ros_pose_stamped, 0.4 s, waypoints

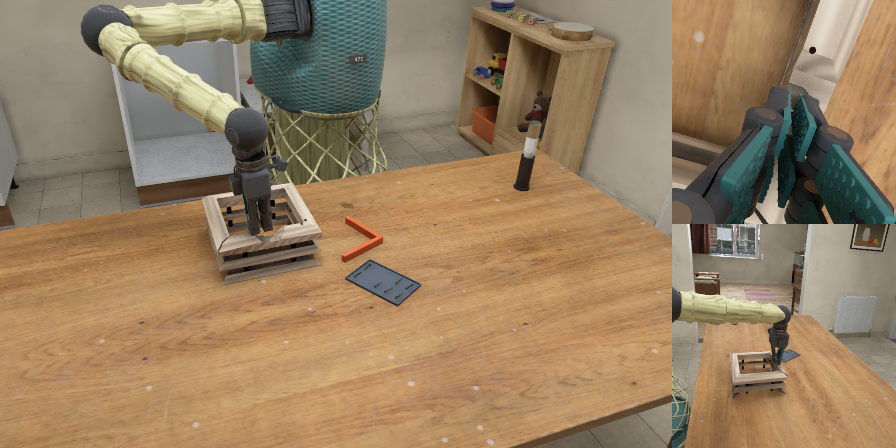R 681 -515 129, 0 6 -100, 100 -9 0, 5. Base. Camera 1705 -862 816, -74 39 -54, 46 89 1
pose: {position: {x: 0.6808, y: -0.5145, z: 0.1286}, orientation: {x: -0.739, y: -0.673, z: -0.023, w: 0.022}}
gripper: {position: 0.0046}
base: {forward: 0.0000, left: 0.0000, turn_left: 0.000}

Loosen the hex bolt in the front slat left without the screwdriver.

pose: {position: {x: 0.6720, y: -0.5161, z: 0.1288}, orientation: {x: -0.572, y: -0.820, z: -0.016, w: 0.025}}
gripper: {position: 0.0000}
base: {forward: 0.0000, left: 0.0001, turn_left: 0.000}
